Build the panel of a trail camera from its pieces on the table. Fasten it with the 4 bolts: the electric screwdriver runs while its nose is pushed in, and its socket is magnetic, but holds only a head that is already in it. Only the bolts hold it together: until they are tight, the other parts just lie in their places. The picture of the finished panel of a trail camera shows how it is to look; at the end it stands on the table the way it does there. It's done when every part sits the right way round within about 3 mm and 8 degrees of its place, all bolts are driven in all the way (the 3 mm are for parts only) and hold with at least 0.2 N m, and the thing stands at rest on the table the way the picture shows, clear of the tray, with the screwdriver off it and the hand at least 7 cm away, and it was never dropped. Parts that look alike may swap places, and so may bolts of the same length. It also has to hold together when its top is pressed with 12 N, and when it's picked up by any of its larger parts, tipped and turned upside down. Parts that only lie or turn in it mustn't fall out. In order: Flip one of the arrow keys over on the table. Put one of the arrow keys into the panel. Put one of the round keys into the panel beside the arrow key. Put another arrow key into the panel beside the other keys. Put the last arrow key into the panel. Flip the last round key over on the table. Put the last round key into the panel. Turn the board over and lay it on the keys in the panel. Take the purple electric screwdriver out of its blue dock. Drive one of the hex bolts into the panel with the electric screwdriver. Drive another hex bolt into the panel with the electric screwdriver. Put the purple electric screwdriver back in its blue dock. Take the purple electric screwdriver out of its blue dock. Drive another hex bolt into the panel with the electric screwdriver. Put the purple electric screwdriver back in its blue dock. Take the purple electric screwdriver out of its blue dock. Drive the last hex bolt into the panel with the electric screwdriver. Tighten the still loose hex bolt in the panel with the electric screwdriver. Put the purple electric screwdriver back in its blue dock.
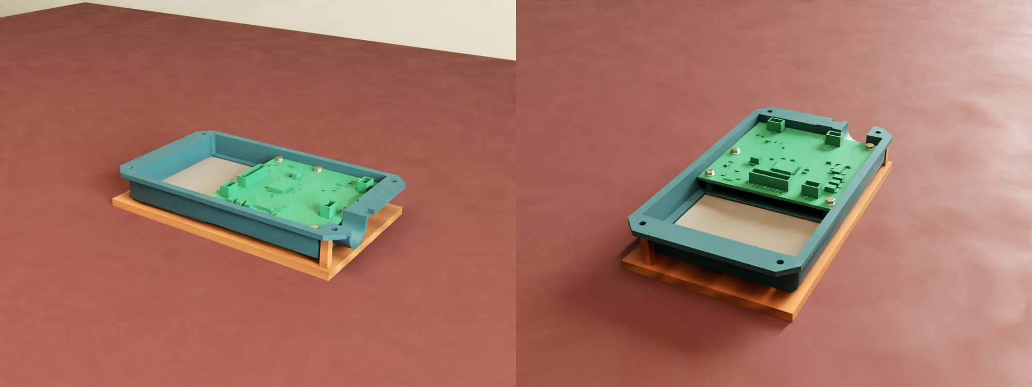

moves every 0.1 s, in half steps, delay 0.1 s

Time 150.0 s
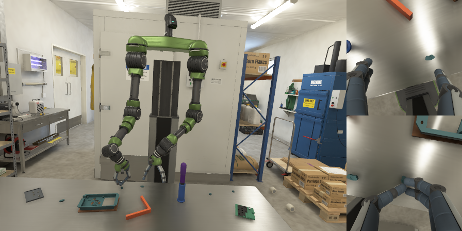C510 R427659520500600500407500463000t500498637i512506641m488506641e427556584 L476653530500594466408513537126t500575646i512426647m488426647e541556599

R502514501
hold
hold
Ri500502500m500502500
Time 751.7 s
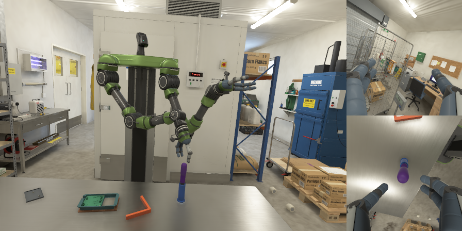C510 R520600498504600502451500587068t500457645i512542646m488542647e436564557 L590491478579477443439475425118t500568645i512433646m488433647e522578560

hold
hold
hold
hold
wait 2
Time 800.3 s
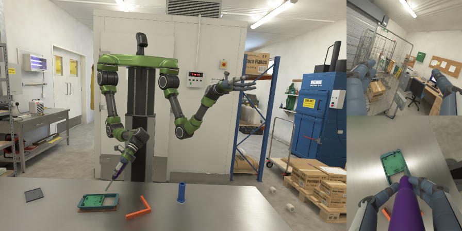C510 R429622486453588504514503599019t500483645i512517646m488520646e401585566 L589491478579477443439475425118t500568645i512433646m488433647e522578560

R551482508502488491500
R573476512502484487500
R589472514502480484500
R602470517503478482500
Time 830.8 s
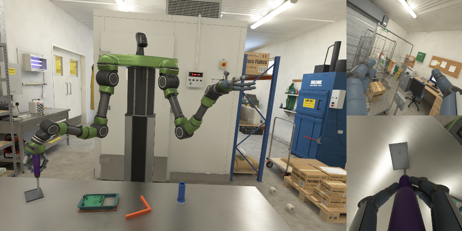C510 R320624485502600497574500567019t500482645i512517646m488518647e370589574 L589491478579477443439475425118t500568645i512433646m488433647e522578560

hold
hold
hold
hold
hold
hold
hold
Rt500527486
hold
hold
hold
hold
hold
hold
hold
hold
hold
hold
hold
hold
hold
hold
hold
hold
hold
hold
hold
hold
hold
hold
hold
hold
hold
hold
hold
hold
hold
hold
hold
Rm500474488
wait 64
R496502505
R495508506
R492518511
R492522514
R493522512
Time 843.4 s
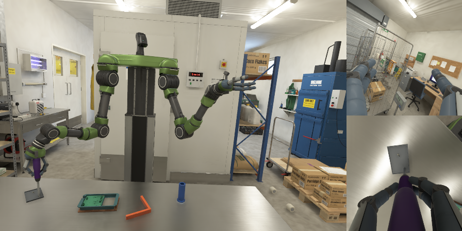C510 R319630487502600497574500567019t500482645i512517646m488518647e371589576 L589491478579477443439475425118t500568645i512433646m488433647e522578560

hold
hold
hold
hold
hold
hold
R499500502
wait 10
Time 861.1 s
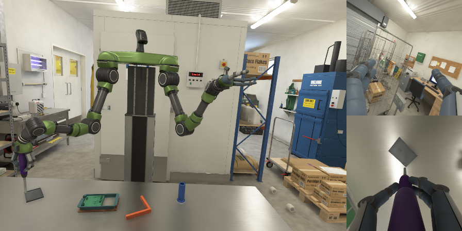C510 R310619476500600496600500502018t500482645i512517646m488518647e363578556 L589485477579477443439475425118t500568645i512433646m488433647e522573560

R487516530488526479500
R482526541483536470500
R477534550477546460500 L499498504
R473538560475552456500
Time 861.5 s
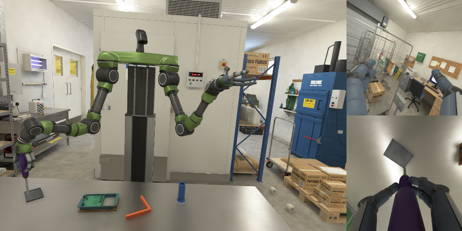C510 R308622480512599488598487487018t500482645i512517646m488518647e361578559 L589485477579477443439475425118t500568645i512433646m488433647e522573560

R471538563472556454500
R473538567472556454500
R474540568472558451500
R477540568473558452500i500479490m500473487
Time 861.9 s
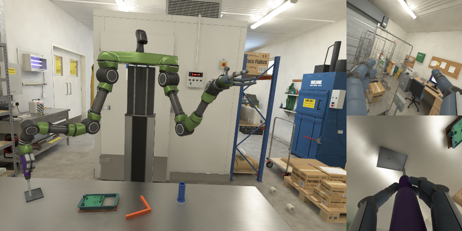C510 R304629490530590467583459463018t500482645i512516645m488519647e358580566 L589485478579477443439475425118t500568645i512433646m488433647e522573560

R477544568473558452500i500481492m500472487
R477544565473556452500
R477544565473556452500
R477542560472556454500
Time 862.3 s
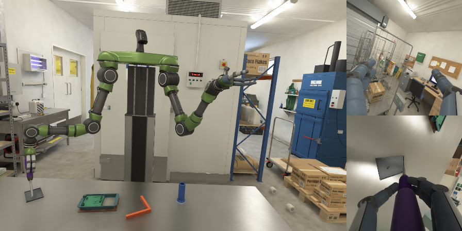C510 R300637501538571440549430448018t500482645i512515644m488519647e357582576 L589485478579477443439475425118t500568645i512433646m488433647e522573560

R477542558474552458500
R481540548479544464500i500482492
R486534539483536472500
R492526527489524482500
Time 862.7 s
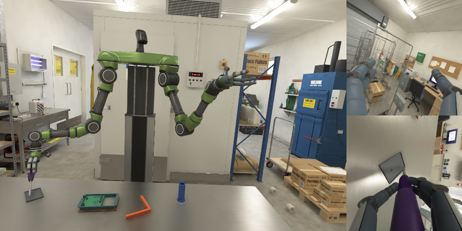C510 R297643508534555424521417449018t500482645i512515644m488519647e357583580 L589485478579477443439475425118t500568645i512433646m488433647e522573560

R497518518494514488500
R500510510m500472486
hold
R500500503500502500500
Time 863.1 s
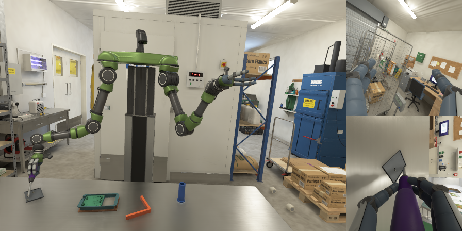C510 R296646510531550419510414450018t500482645i512515644m488519647e356583581 L589485477579477443439475425118t500568645i512433646m488433647e522573560

hold
hold
hold
Ri500483493
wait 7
Rt500528486
hold
hold
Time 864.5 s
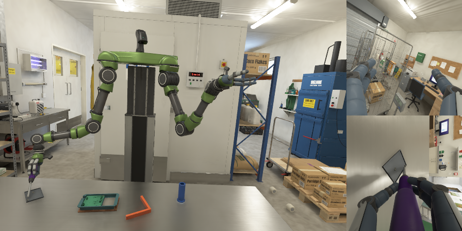C510 R296646510531550419510414450018t500482645i512515645m488519647e357583581 L589485478579477443439475425118t500568645i512433646m488433647e522573560

hold
hold
hold
hold
Ri500484494
Rm500471486
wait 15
Rm500471485
hold
Ri500485494
hold
hold
hold
hold
Ri500485495
hold
hold
hold
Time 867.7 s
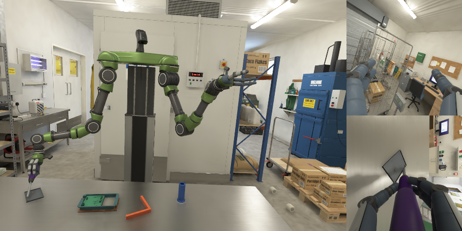C510 R296646510531550419510414450018t500482645i512515645m488519647e357583581 L589485478579477443439475425118t500568645i512433646m488433647e522573560

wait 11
Rt500528485
hold
hold
hold
hold
hold
hold
hold
hold
hold
hold
Ri500486495
hold
hold
hold
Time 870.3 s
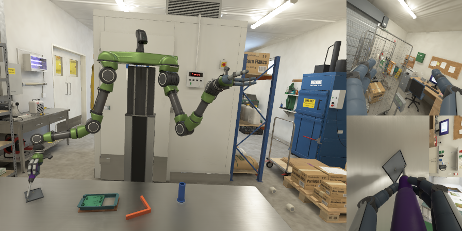C510 R296646510531550419510414450018t500482645i512515645m488519647e357583581 L589485478579477443439475425118t500568645i512433646m488433647e522573560

hold
hold
Rm500470485
hold
hold
hold
hold
hold
hold
hold
hold
hold
hold
hold
hold
Rm500470484
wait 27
Ri500487496
hold
hold
hold
hold
hold
hold
hold
hold
hold
hold
hold
hold
hold
hold
R500498503498500499500
R504500501
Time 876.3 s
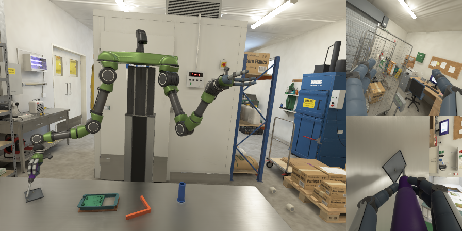C510 R296646510531550419510414450018t500482645i512515646m488519647e357583581 L589485478579477443439475425118t500568645i512433646m488433647e522573560

R510504497496500499500
R515508494494500498500
R516510492494498498500
R513508492
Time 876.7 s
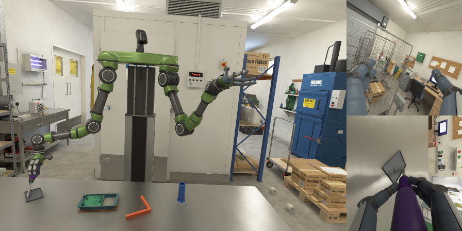C510 R297647509531548418509413452018t500482645i512515646m488519647e357583582 L589485478579477443439475425118t500568645i512433646m488433647e522573560

R507506490
R504502491
R503500492
R503498492
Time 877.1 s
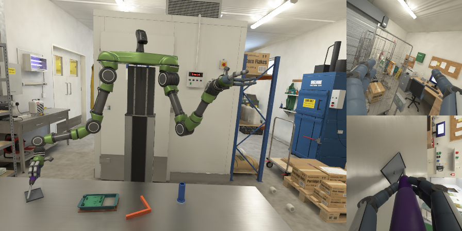C510 R299649508532547418509412453018t500482645i512515645m488519647e357583581 L589485478579477443439475425118t500568645i512433646m488433647e522573560

R504498495
R504498495
R502496497
hold
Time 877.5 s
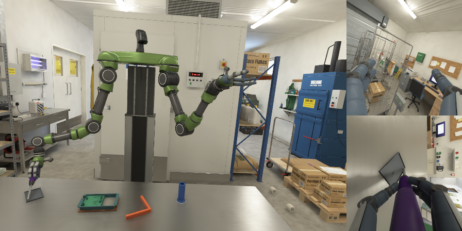C510 R299649506532547418509412453018t500482645i512515645m488519647e357583581 L589485478579477443439475425118t500568645i512433646m488433647e522573560

hold
hold
hold
hold
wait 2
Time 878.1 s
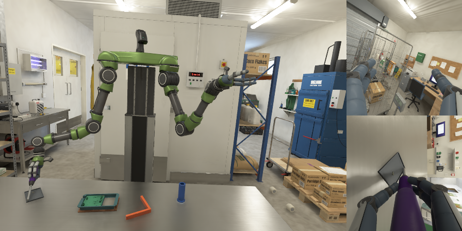C510 R299649506532547418509412453018t500482645i512515645m488519647e357583581 L589485478579477443439475425118t500568645i512433646m488433647e522573560

R500498500500502500500
hold
R501496498504508488500
R500496500510514477500
R500496500514520468500
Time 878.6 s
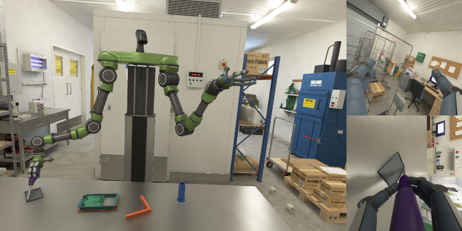C510 R299649506532547418507412453018t500482645i512515645m488519647e357583581 L589485478579477443439475425118t500568645i512433646m488433647e522573560

R500496500515522464500
R502496501515520466500
R502496501512516474500
R502498501504506491500
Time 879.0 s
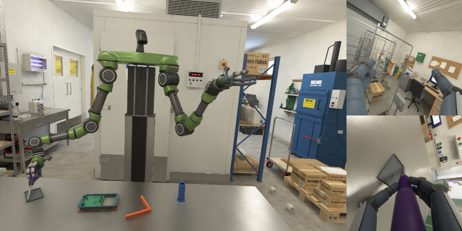C510 R299648505531547418485417447018t500482645i512515645m488519647e353581579 L589485478579477443439475425118t500568645i512433646m488433647e522573560

R500498503497496508500
R500498503493492512500
R502498501496496509500
R500498500502504494500
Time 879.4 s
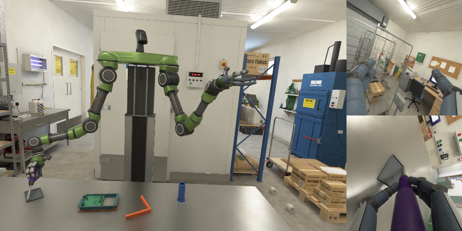C510 R299648505531547418484417446018t500482645i512515645m488519647e353581579 L589485478579477443439475425118t500568645i512433646m488433647e522573560

R500498500510514480500
R500496500514520468500
R502498501516522462500
R503496500515522464500
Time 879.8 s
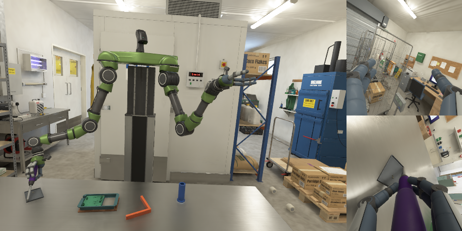C510 R299648505530548418475421444018t500482645i512515645m488519647e351581578 L589485478579477443439475425118t500568645i512433646m488433647e522572560

R501496498514520468500
R502498501506510485500
R500498500498498503500
R502498501496492512500
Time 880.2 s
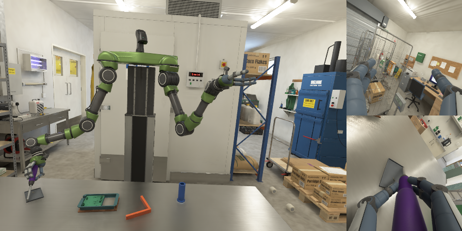C510 R299648505530549418455432443018t500482644i512515645m488519647e348579577 L589485478579477443439475425118t500568645i512433646m488433647e522573560

R502498501497494508500t500528486
R502496501502504494500
R500496500508514479500e482486491
R500496500514520468500
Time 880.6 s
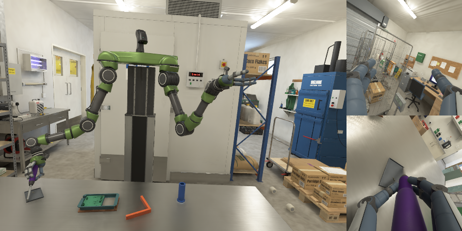C510 R300648505531549418459429443018t500482644i512515646m488519647e348580577 L589485478579477443439475425118t500568645i512433646m488433647e522573560

R500498500516522462500
R502498501515522464500
R500498500513520470500
R503496500505510486500
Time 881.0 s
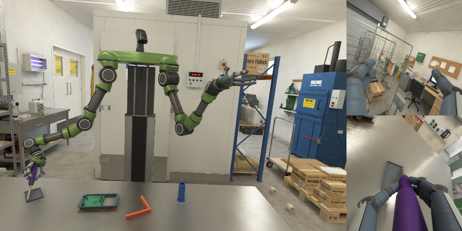C510 R299648505530549419440444443018t500482644i512515646m488519647e344577575 L589485478579477443439475425118t500568645i512433646m488433647e522572560

R502496501499498504500m500469483
R502498501496492512500
R502498501497494508500
R500498500502504494500
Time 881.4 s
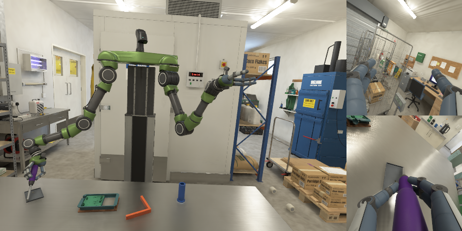C510 R300648505530550419437447444018t500482644i512515646m488519647e343577575 L589485478579477443439475425118t500568645i512433646m488433647e522572560

R500498500508514479500
R500496500514520468500
R501496498516524462500
R501496498515522464500
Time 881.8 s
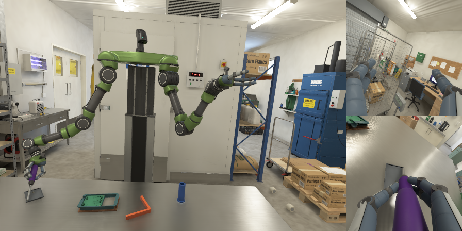C510 R300648505530550419430454446018t500482644i512515646m488519647e341576574 L589485478579477443439475425118t500568645i512433646m488433647e522572560

R501496498513520470500
R502498501504506488500
R502498501494494511500
R502500501488482529500
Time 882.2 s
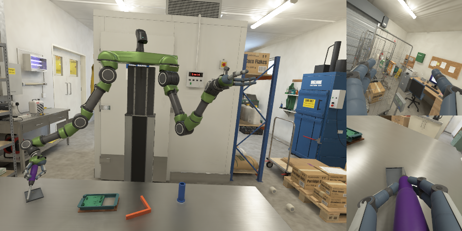C510 R300647505530551419418471451018t500482644i512515646m488519647e338574573 L589485478579477443439475425118t500568645i512433646m488433647e522572560

R502500501485478536500
R502498501485478536500
R502498501486480535500
R503498500489486524500
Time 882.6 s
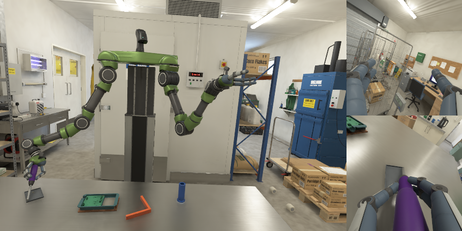C510 R300648505530550419430455445018t500482644i512515646m488519647e341575574 L589485478579477443439475425118t500568645i512433646m488433647e522572560

R503498502
R503496502
R501494506
R500492510
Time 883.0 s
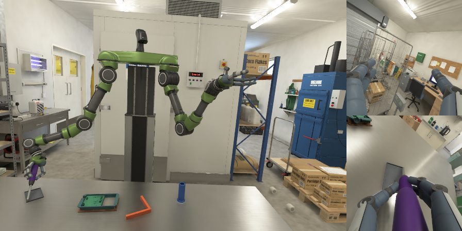C510 R300647505530549419438445444018t500482644i512515646m488519647e344577575 L589485478579477443439475425118t500568645i512433646m488433647e522572560

R498492516
R496492522
R490492527
R487488530
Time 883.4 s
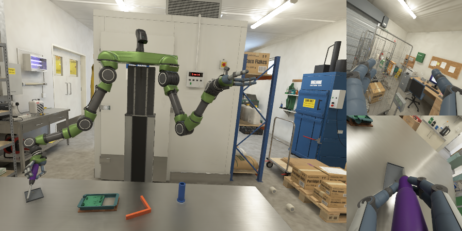C510 R300647507530550419438445444018t500482644i512515646m488519646e345577576 L589485477579477443439475425118t500568645i512433646m488433647e522572560

R486482529502500501500
R489478522
R492478514
R495482506
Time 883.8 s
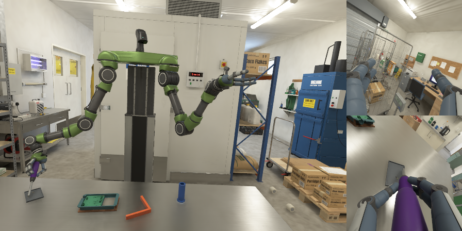C510 R297644511530550419439445443018t500482644i512515646m488519646e345578578 L589485478579477443439475425118t500568645i512433646m488433647e522572560

hold
hold
hold
hold
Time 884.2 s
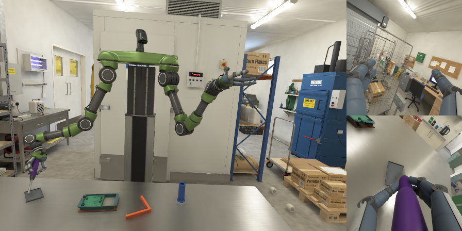C510 R297643511530550419439445443018t500482644i512515646m488519646e345578578 L589485477579477443439475425118t500568645i512433646m488433647e522572560

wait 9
Ri500486495
hold
hold
hold
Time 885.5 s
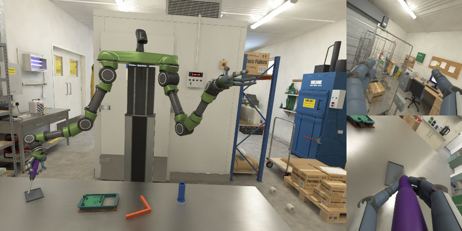C510 R297643511530550419439445443018t500482644i512515646m488519646e345578578 L589485478579477443439475425118t500568645i512433646m488433647e522572560

hold
hold
hold
hold
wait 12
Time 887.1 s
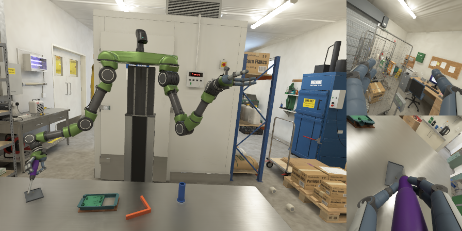C510 R297643511530550419439445443018t500482644i512515646m488519646e345578578 L589485478579477443439475425118t500568645i512433646m488433647e522572560

hold
hold
hold
hold
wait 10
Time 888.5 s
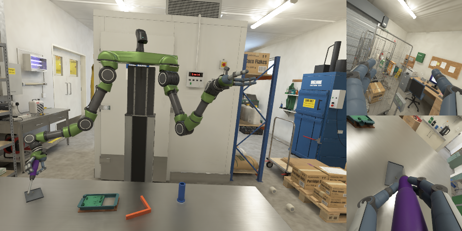C510 R297643511530550419439445443018t500482644i512515646m488519646e345578578 L589485478579477443439475425118t500568645i512433646m488433647e522572560

hold
hold
hold
hold
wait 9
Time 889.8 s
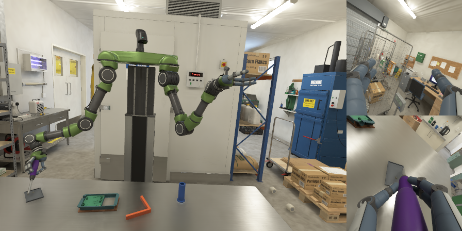C510 R297643511530550419439445443018t500482644i512515646m488519646e345578578 L589485478579477443439475425118t500568645i512433646m488433647e522572560

Rt500527486
hold
hold
hold
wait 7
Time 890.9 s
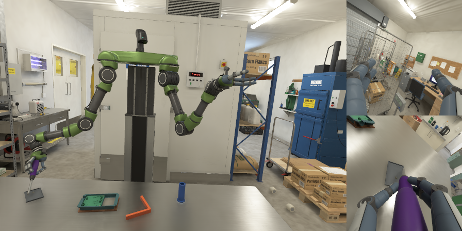C510 R297643511530550419439445443018t500482644i512515646m488519646e345578578 L589485478579477443439475425118t500568645i512433646m488433647e522572560

hold
hold
hold
hold
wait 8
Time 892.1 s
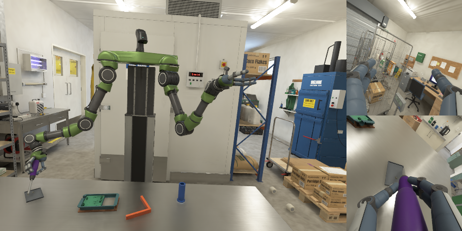C510 R297643511530550419439445443018t500482644i512515646m488519646e345578578 L589485478579477443439475425118t500568645i512433646m488433647e522572560

hold
hold
hold
hold
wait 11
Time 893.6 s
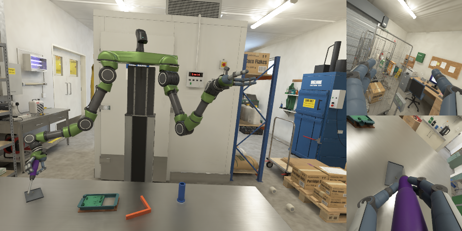C510 R297643511530550419439445443018t500482644i512515646m488519646e345578578 L589485478579477443439475425118t500568645i512433646m488433647e522572560

hold
hold
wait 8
Ri500485494
hold
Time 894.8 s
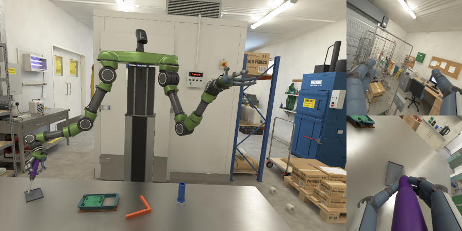C510 R297643511530550419439445443018t500482644i512515646m488519646e345578578 L589485478579477443439475425118t500568645i512433646m488433647e522572560

hold
Rt500527487i500486495
hold
hold
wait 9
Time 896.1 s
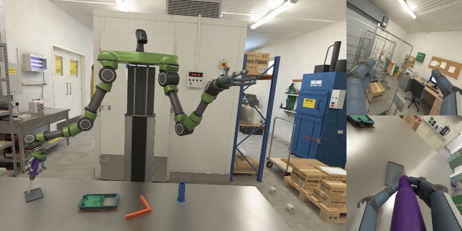C510 R297643511530550419439445443018t500482645i512515645m488519646e345578578 L589485478579477443439475425118t500568645i512433646m488433647e522572560

hold
hold
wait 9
R503494502499498502500
R504490501499496502500
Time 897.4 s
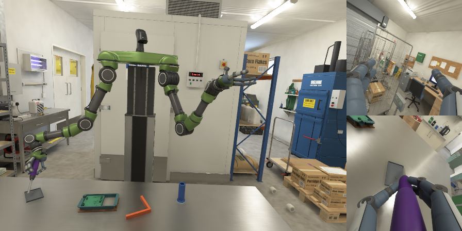C510 R297643511530550419439445443018t500482645i512515645m488519646e345578578 L589485478579477443439475425118t500568645i512433646m488433647e522572560

R515486496497490508500
R527482490495482514500
R548478483490470523500
R562476477486458529500
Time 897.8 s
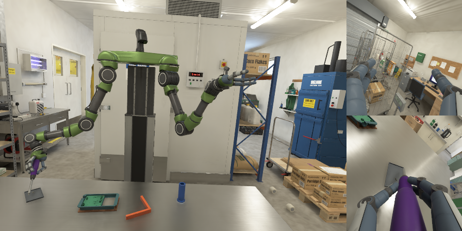C510 R298641511532550420443442441018t500482645i512515645m488519646e347578578 L589485478579477443439475425118t500568645i512433646m488433647e522572560

R576474472484450535500
R586474469483444540500
R590474467480440543500
R591474465481438546500
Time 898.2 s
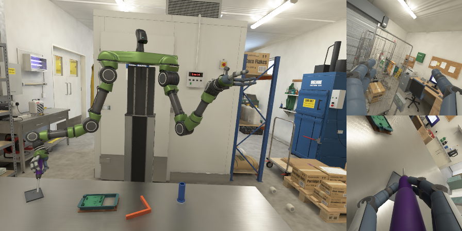C510 R310638506543551425471429435018t500482645i512515645m488519646e355581578 L589485477579477443439475425118t500568645i512433646m488433647e522572560

R592476464479438544500
R592476464479438544500
R592476464480438543500
R592474464480440543500
